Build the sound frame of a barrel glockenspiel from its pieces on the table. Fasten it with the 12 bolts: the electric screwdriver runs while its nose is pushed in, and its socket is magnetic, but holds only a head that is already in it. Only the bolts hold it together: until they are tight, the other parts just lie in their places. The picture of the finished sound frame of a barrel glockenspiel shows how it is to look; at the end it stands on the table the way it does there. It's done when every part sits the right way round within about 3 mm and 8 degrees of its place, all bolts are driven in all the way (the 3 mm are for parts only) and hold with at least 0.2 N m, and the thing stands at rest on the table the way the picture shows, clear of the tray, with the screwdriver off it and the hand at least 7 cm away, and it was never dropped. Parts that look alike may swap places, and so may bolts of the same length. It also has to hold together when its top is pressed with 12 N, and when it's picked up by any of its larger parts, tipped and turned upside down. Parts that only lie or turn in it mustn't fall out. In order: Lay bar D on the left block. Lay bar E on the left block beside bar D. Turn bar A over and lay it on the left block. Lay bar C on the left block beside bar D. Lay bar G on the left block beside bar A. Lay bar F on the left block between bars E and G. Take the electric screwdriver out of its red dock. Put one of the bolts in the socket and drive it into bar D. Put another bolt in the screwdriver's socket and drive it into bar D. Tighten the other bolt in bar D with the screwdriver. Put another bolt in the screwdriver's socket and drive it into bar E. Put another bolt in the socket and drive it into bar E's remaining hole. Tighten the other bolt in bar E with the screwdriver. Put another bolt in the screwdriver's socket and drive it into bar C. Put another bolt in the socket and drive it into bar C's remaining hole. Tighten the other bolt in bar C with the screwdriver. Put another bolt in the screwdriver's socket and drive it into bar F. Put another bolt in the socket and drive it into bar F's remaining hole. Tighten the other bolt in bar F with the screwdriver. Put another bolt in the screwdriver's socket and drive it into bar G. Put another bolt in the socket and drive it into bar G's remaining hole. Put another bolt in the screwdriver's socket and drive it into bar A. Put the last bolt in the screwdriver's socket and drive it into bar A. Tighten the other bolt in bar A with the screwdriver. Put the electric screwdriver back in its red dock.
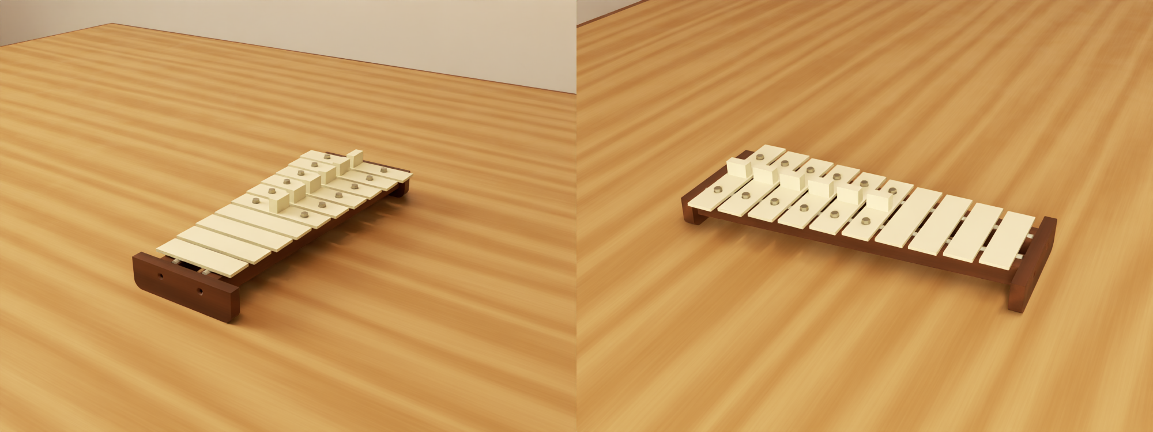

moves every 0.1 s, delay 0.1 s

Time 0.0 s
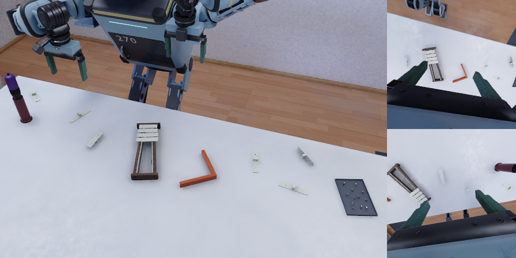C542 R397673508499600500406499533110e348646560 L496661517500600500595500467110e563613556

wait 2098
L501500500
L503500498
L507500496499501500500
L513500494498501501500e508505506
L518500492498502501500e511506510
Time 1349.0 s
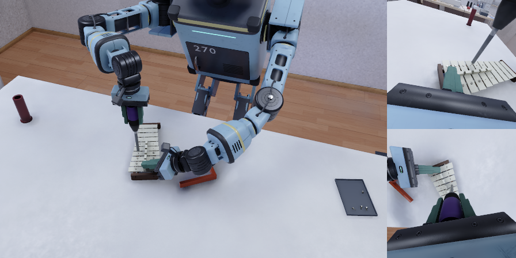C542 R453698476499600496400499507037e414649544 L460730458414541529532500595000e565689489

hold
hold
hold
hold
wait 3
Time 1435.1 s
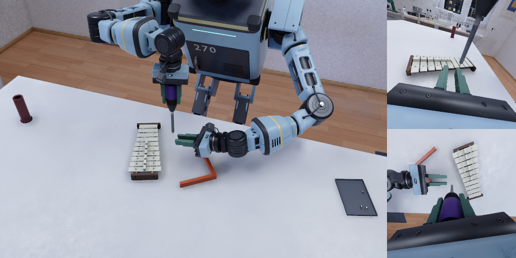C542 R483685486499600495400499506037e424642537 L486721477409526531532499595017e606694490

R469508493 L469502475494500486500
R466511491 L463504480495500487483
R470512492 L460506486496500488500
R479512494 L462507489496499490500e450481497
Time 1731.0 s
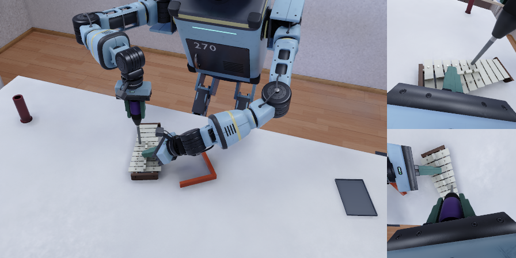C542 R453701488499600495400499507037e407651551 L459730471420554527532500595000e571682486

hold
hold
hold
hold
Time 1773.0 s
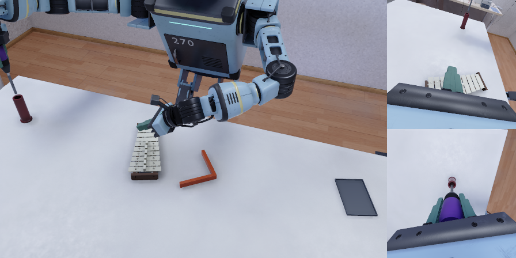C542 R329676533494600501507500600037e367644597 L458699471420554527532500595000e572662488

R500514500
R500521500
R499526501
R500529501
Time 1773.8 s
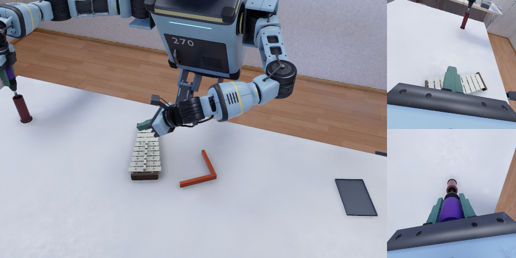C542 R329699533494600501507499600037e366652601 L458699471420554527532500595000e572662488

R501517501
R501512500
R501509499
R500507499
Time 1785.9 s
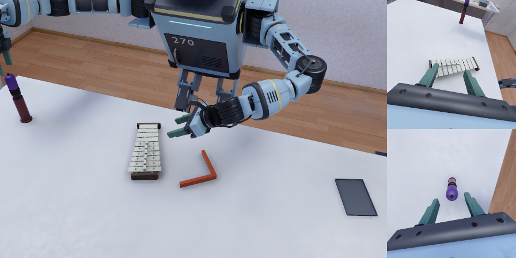C542 R329682533494600501507500600060e367646598 L490697467420554527532500595060e599661494

L516498498
L508500500
L503500500
hold
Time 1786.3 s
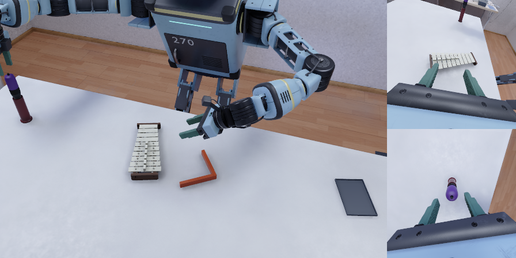C542 R329682533494600501507500600060e367646598 L496696466420554527532500595060e603661496

hold
hold
hold
hold
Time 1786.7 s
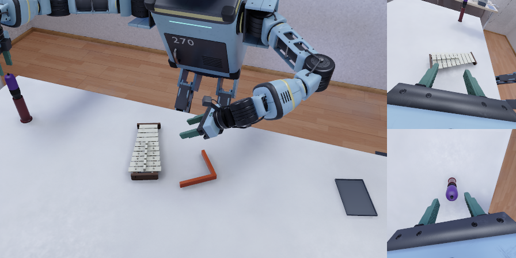C542 R329682533494600501507500600060e367646598 L496696466420554527532500595060e603661496

hold
hold
hold
hold
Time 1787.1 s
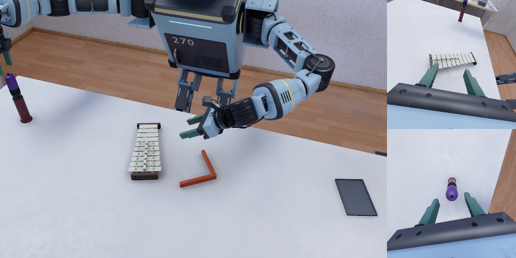C542 R329682533494600501507500600060e367646598 L496696466420554527532500595060e603661496

done
